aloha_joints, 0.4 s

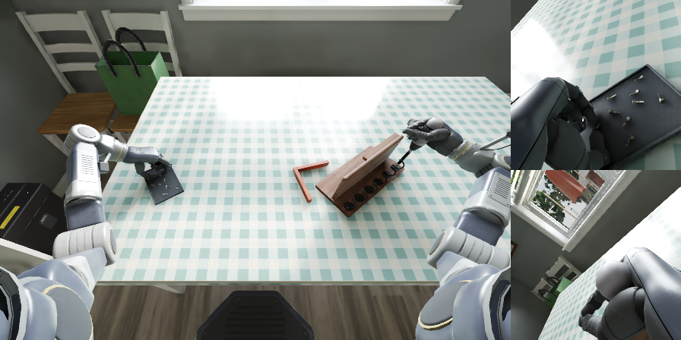R joints 54 54 -14 33 102 -87 -4, 578 -436 185, 20 98 1, 98 -20 0, 0, tips 15 22 124, 21 28 115, 6 42 77, -10 38 75, -22 36 73. L joints 39 48 -20 48 58 -98 -78, 531 328 -3, -11 -16 -98, -48 87 -9, 3, tips 18 -34 104, 18 -60 108, 7 -44 74, -10 -40 66, -21 -39 60. Torso joints 504. Base. Head 0 53. Camera 107 -1 597, 60 0 -80, 0 -100 0
[0.685, 0.830, -0.341, 0.845, 1.004, -1.715, -1.360, 0.04, 0.018, -0.034, 0.104, 0.018, -0.060, 0.108, 0.007, -0.044, 0.074, -0.010, -0.040, 0.066, -0.021, -0.039, 0.060, 0.943, 0.941, -0.249, 0.570, 1.780, -1.526, -0.071, 0.00, 0.015, 0.022, 0.124, 0.021, 0.028, 0.115, 0.006, 0.042, 0.077, -0.010, 0.038, 0.075, -0.022, 0.036, 0.073, 0.504, 0.000, 0.000, 0.000, 0.000, 0.925]

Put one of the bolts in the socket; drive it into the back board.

[0.686, 0.827, -0.341, 0.847, 1.005, -1.715, -1.362, 0.06, 0.018, -0.032, 0.104, 0.018, -0.060, 0.108, 0.006, -0.044, 0.074, -0.010, -0.040, 0.066, -0.021, -0.039, 0.059, 0.943, 0.939, -0.244, 0.587, 1.783, -1.528, -0.057, 0.00, 0.021, 0.046, 0.118, 0.026, 0.010, 0.097, 0.006, 0.043, 0.073, -0.010, 0.040, 0.066, -0.021, 0.039, 0.060, 0.504, 0.000, 0.000, 0.000, -0.001, 0.925]
